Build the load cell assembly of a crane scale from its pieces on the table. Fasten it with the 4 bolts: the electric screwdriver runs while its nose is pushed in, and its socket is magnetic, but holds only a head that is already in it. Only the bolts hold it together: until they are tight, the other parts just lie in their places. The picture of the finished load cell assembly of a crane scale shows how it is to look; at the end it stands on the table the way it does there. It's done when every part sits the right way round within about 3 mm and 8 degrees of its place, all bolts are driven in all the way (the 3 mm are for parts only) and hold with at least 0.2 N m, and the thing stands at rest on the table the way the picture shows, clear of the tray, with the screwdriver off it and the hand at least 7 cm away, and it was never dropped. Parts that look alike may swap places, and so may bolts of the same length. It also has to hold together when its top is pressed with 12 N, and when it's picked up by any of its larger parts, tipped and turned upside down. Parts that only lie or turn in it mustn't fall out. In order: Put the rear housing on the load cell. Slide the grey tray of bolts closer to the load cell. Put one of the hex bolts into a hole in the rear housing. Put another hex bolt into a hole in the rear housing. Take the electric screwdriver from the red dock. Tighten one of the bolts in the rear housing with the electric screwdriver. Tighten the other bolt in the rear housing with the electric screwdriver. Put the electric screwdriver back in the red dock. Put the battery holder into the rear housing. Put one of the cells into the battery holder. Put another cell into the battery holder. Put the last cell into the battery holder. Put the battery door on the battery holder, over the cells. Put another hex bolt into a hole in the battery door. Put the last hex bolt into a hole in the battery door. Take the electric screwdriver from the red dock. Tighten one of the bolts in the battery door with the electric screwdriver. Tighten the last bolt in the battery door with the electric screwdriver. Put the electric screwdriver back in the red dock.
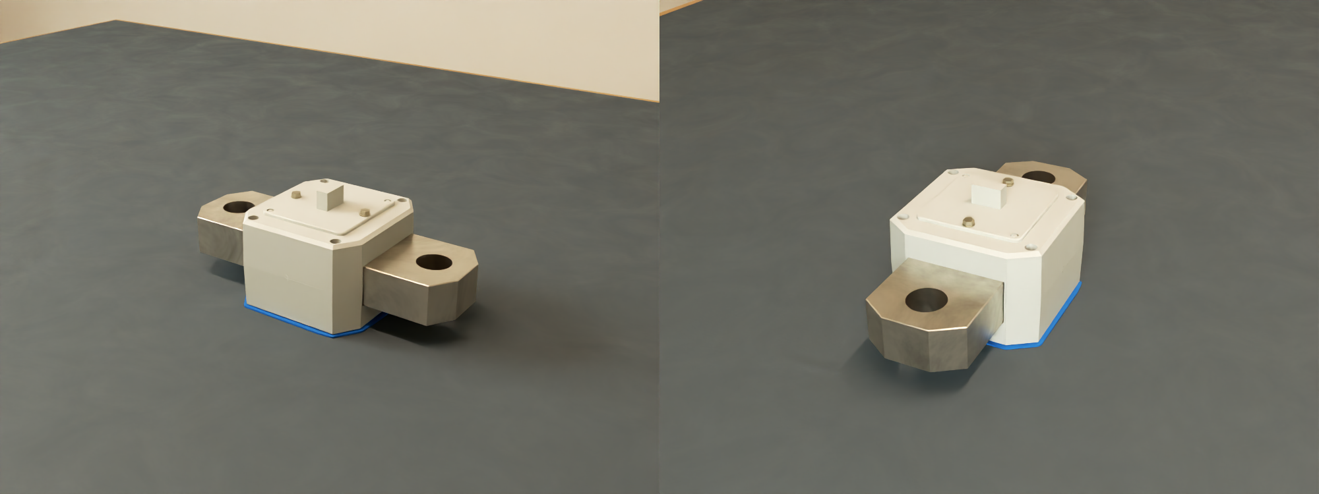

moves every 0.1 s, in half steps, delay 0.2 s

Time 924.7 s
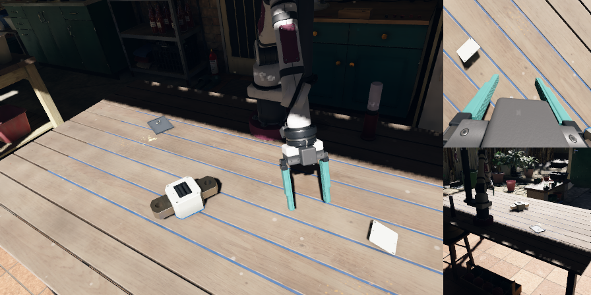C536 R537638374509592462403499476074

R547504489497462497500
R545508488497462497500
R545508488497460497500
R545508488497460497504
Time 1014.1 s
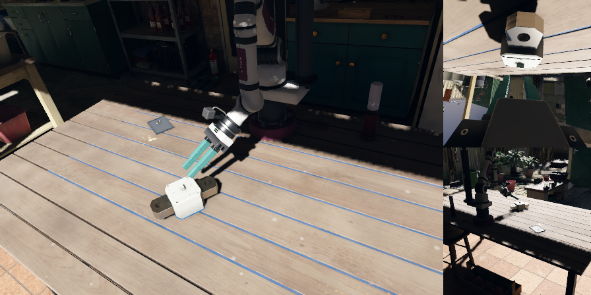C536 R458633413424557469538501408030

R474506551503538490500
R474508551503538490500
R475506549502538488500
R475508549502538488500
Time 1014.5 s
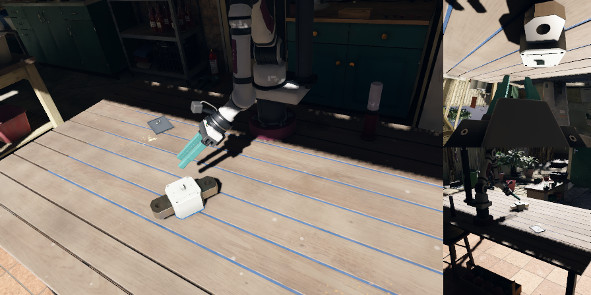C536 R453632423423563491513502401030

R477508548501538490500
R480508546499536489500
R482508547497536489500
R484508547497536491500
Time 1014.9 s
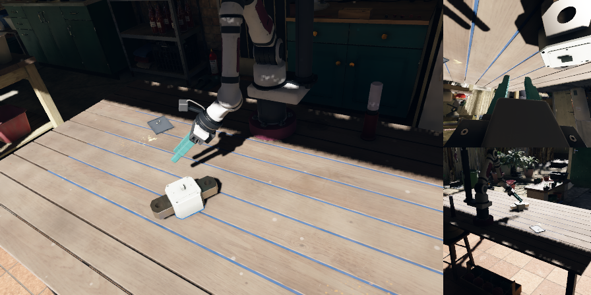C536 R448634434429569511486502401030

R484508547498538491500
R482506545497538491500
R482506545497536491503
R484508545495536490500
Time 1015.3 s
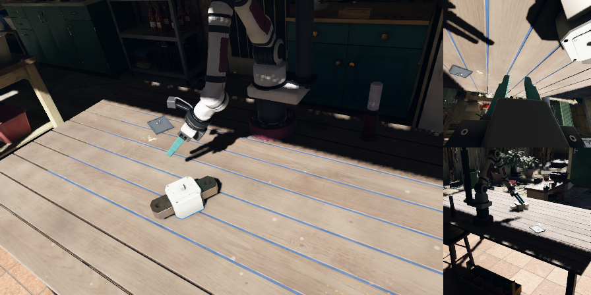C536 R444636444440575528460502408030

R486508546495536490500
R485506542494536492496
R486506540494536492500
R485506542493536494500
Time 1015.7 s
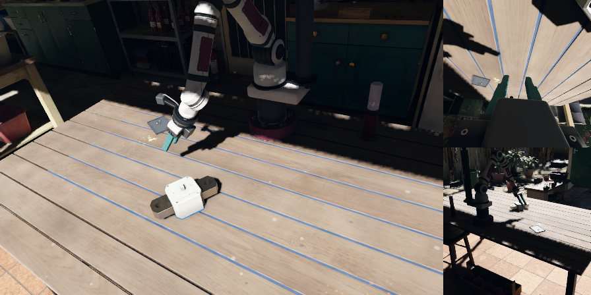C536 R441638453454580538438502422033

R487506544492538493500
R487506544492538493500
R487506542491536495500
R485506542491536495500
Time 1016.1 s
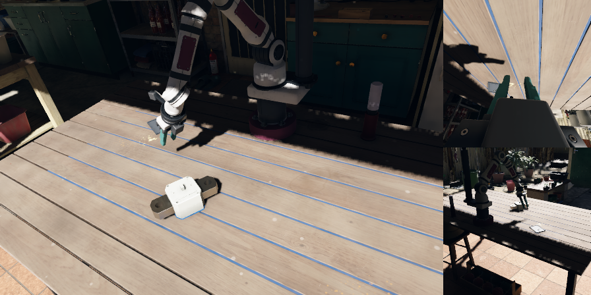C536 R439639462470585544419502441029

R484506541491536495503
R484506541490536497500
R485506543490536497500
R485506543490536497496
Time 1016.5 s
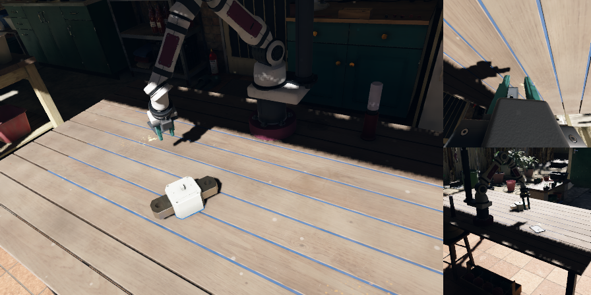C536 R436640470485589543407502464030

R484506541490536499500
R485506543490536499500
R486506546490536499500
R484508545491536502500
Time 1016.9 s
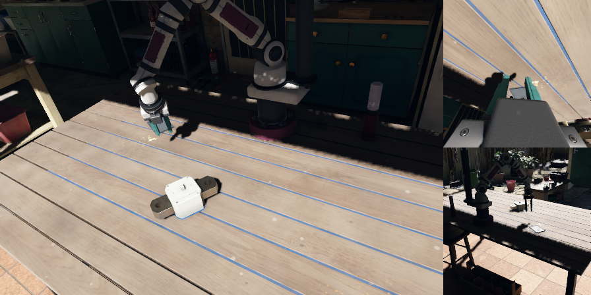C536 R433642479498592538401502490028

R485508543491536503500
R487506542491536503500
R485504542489536503500
R485504543491536503500
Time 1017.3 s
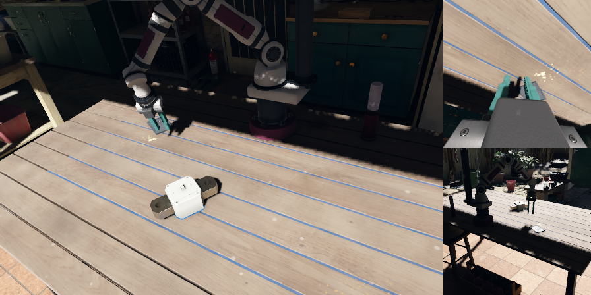C536 R430643488507595530401502517028

R484504545491536503503
R484506545490536505500
R484506547492536506500
R481506549492536506496
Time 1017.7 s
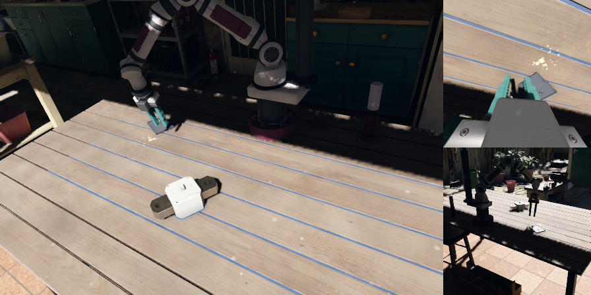C536 R427644497512597520409502542030

R479506548492534506500
R479506548493536508500
R483506551493536508500
R486508552493536508500
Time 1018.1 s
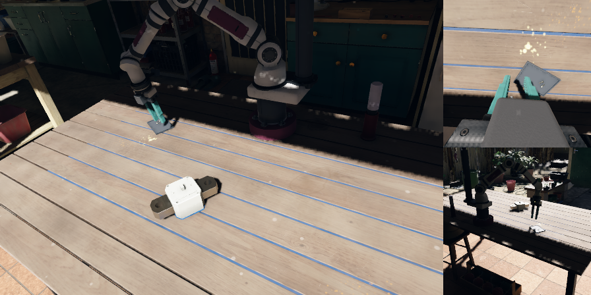C536 R423646507512599511423502564027

R486508554493536510500
R486508554495536511500
R488510555495534509500
R491516550498530508500
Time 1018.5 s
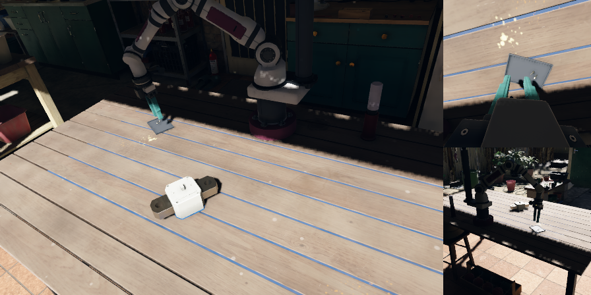C536 R420648518507600502443502582027

R494522540498524508500
R495528524498514506500
R497522511501506502500
R499512504502502501500
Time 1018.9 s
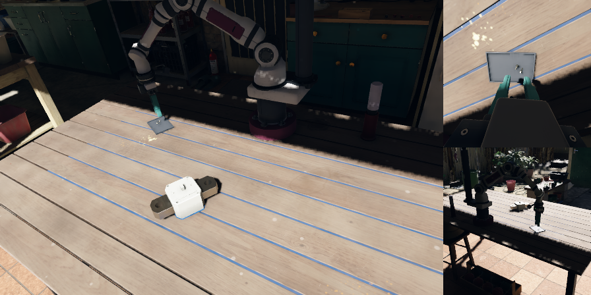C536 R418652527502600499460502592027

hold
hold
hold
hold
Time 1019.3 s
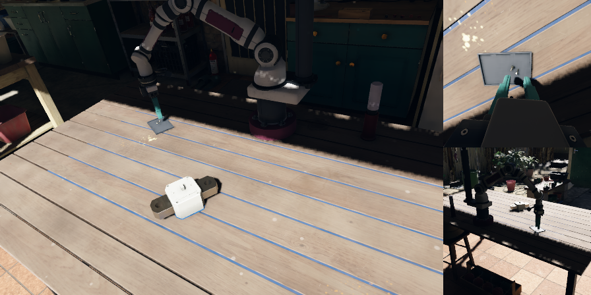C536 R418654528501600499462501592027

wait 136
R500500500500500500483
hold
hold
hold
hold
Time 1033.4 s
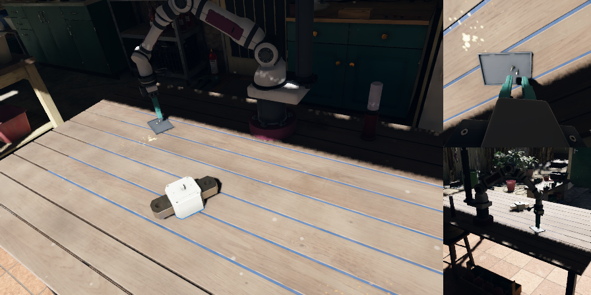C536 R418654528501600499462501592009

R500510500500502500500
R500526500500504500500
R500532500500504500500
R500526500
R500514500
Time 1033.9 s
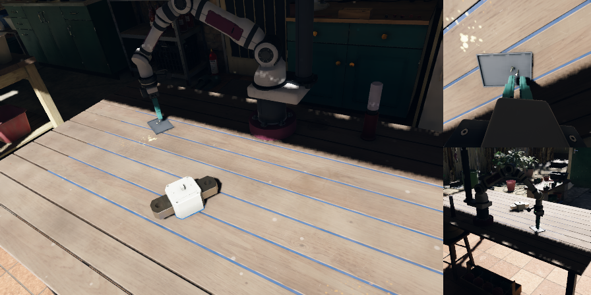C536 R418657528502600499463501593009

hold
hold
hold
hold
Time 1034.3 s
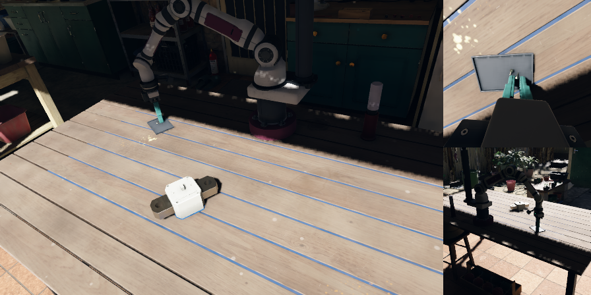C536 R418660528501600499464501593009

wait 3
R500500500500502500497
hold
R500502500500500500497
hold
hold
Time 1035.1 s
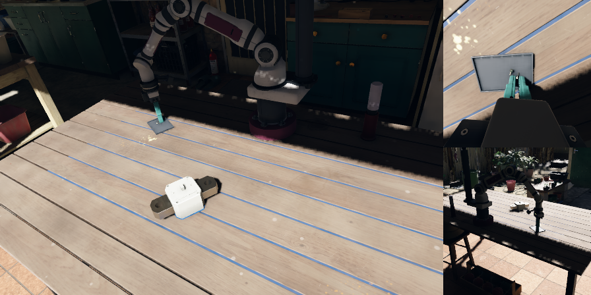C536 R418660528501600499464501593006

R500492500
R501480498
R501472498
R500472500
R500480500
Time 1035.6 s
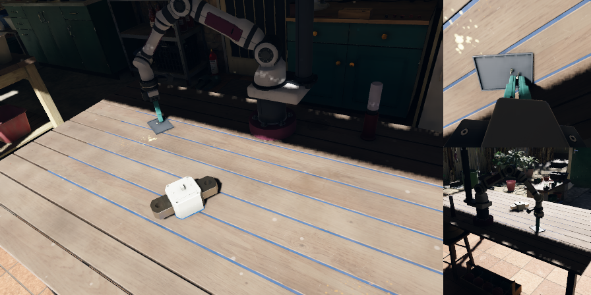C536 R418657528501600499464501593006

R500490500
hold
hold
hold
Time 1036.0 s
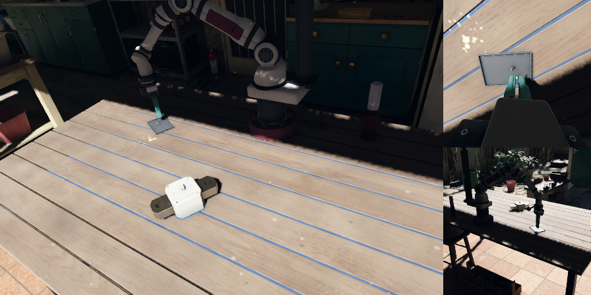C536 R418654528501600499464501593006

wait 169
R501500498
R508496481502506494500
R518492460502510488500
R525488438502516480500
R528484427501518475500
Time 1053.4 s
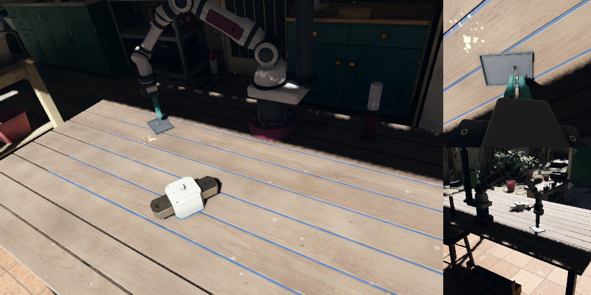C536 R419653525504600500467501594006

R529482417500520473500
R532480407498524470500
R538480407497526468500
R543482406495526467500
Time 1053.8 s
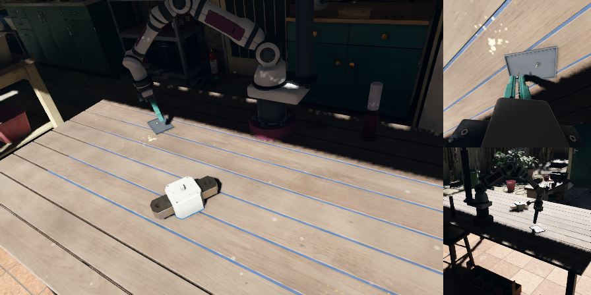C536 R425650510521598500480504598006

R543482404493524469500
R542482402493524469500
R540482401491526468500
R539484403488526469500
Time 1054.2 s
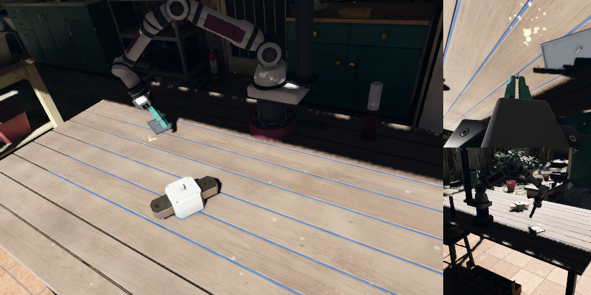C536 R433645490541591493499508600006

R539482405488526469500
R538484407488526469500
R534486406486526471500
R533490405483526472500
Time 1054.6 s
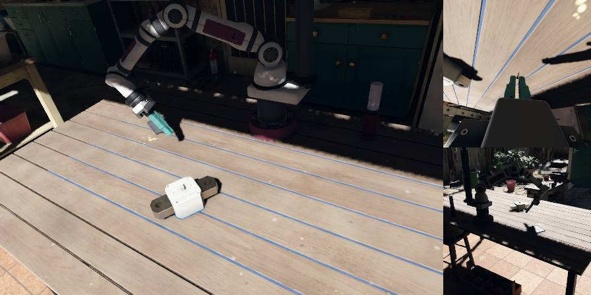C536 R441642470557580479519512597006

R531486405483526472500
R529484404481526471500
R529486402481528473500
R530490400480528475500
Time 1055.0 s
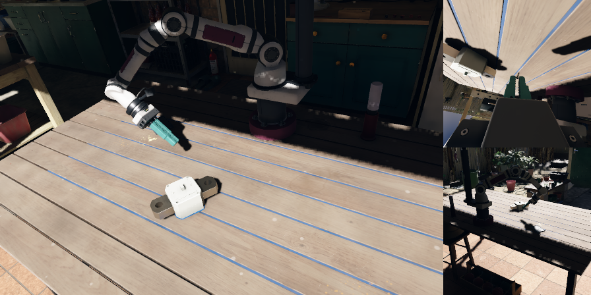C536 R448639450566564462538515591006

R532488401480526477500
R530488407478526477500
R531490411476528476500
R530494415475528478500
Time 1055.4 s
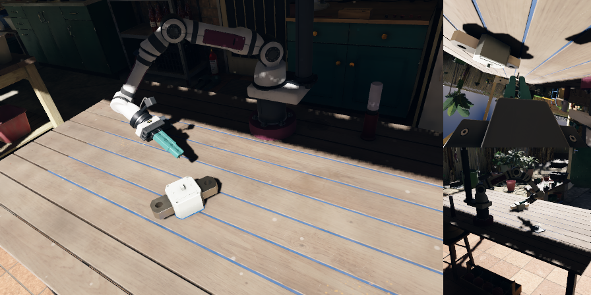C536 R454636430567546442557518581006

R525502422479524481500
R523512432482522484500
R514520454486516490500
R507522477
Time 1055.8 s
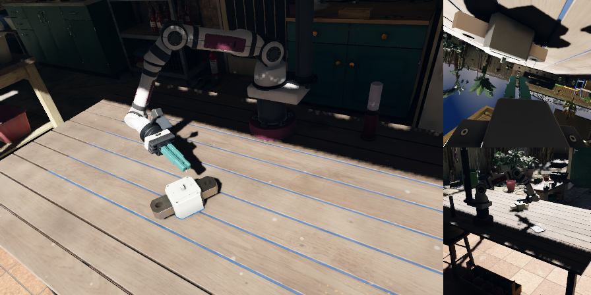C536 R460636413562526426572519567006

R502516492496504499500
hold
hold
hold
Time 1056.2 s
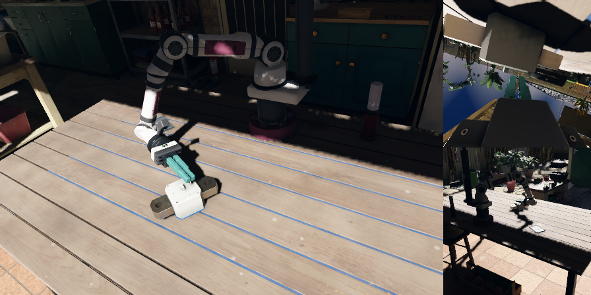C536 R462639409558520421577520561006

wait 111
R498502499502500499500
R498504501506500495500
R496504501507500492500
R496504501506500493500
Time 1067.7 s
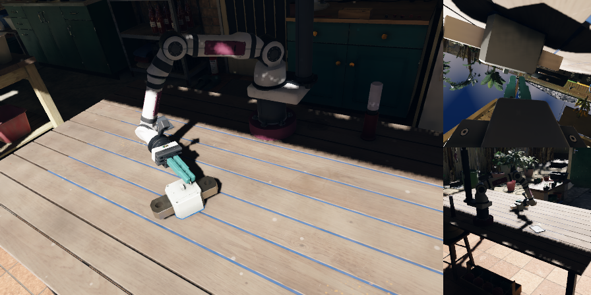C536 R461640409558521421577518561006

hold
R500502500
hold
R502502501
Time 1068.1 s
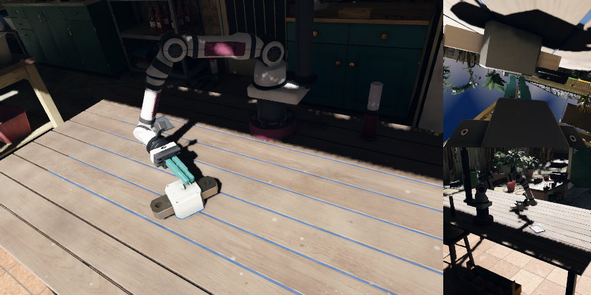C536 R461641409559521422577514562006

R502504501
hold
R500504500
hold
R500504500
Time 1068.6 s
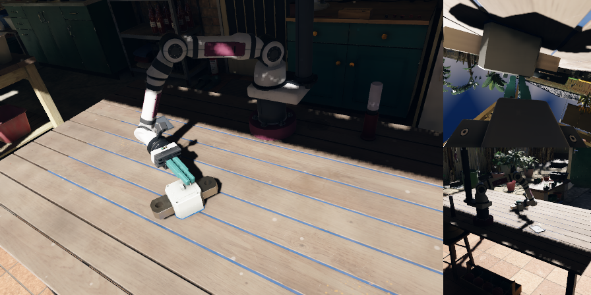C536 R461641409559521422577514562006

R500504500
R500504500
hold
hold
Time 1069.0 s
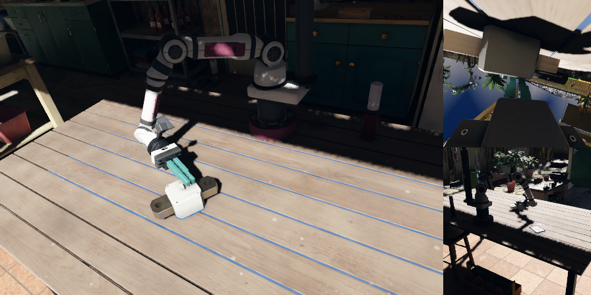C536 R461642409559521422577514562006

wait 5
R500500500501500498514
R500500500501500498507
hold
hold
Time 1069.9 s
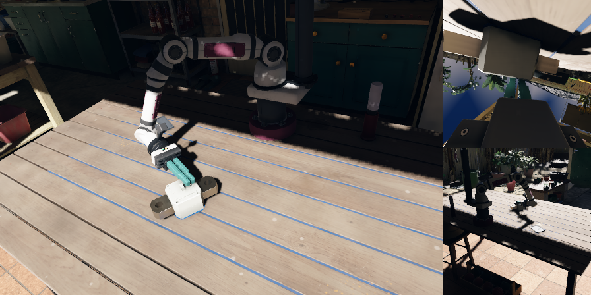C536 R461642409559521422577513562016

R498500499500500500504
R493496508
R487490517500500500509
R481486521
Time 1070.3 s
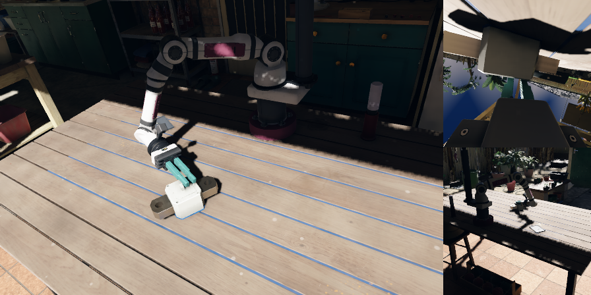C536 R461642409559521422577513562017

R481486521
R487490515
R494496507
hold
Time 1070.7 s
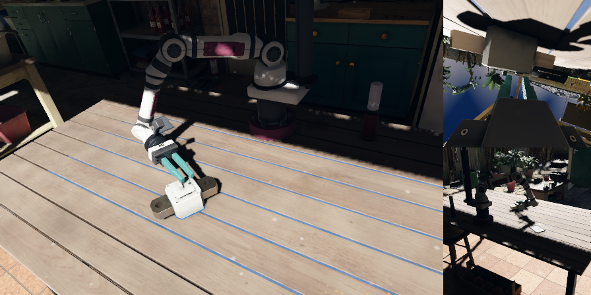C536 R458640413559521422577513562022

hold
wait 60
R496500507501506502500
R491500516505512506500
R483498528510520507500
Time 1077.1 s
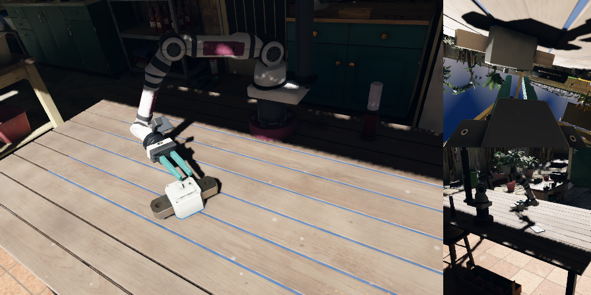C536 R457639413559521422578513562022

R475496541514526508500
R471496548518530510500
R471496550519532508500
R471498548519530508500
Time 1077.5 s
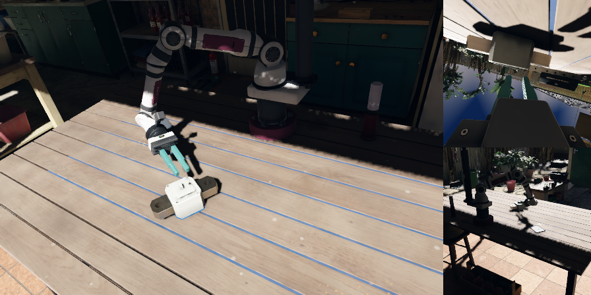C536 R453639420544530415586513549022

R471500548519530506504
R471500548520532504500
R472500550520532504500
R472500552522532504497
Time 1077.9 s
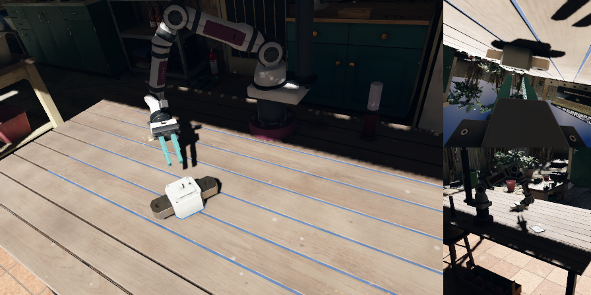C536 R447639431522543413595512530023

R470500552522532502500
R471502550521530500500
R472504550520530498500
R476504553520532498500
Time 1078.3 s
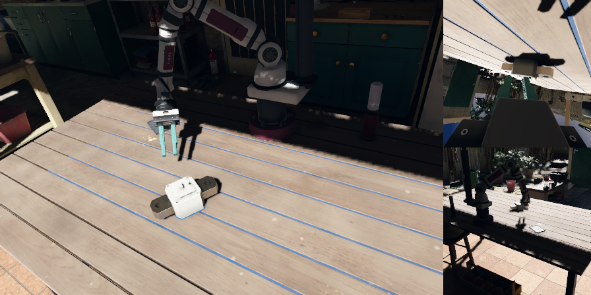C536 R441639441501556417599511508023

R475502555521532498500
R475502555522532496504
R475504557520532496500
R475506557521532494500
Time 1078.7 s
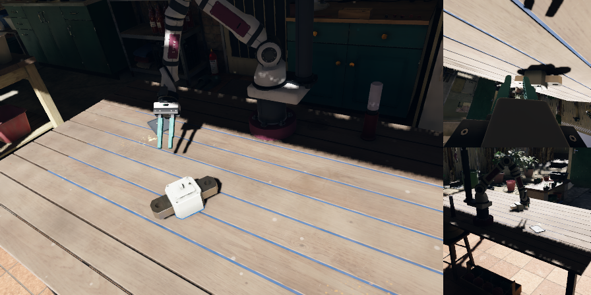C536 R436639453484568428599510487023

R473508557519532493497
R473508557519532491500
R475506555519532491500
R476506553518532489500
